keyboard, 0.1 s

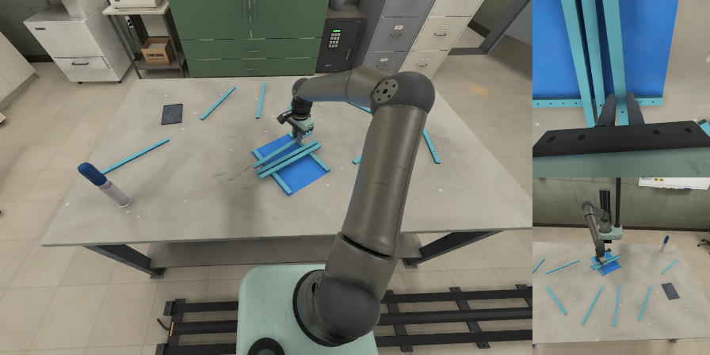R 129 621 636, 2 100 1, -61 0 79, 16. Base. Camera 671, 0 82 57, 100 0 0

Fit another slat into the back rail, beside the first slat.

> f1 x16
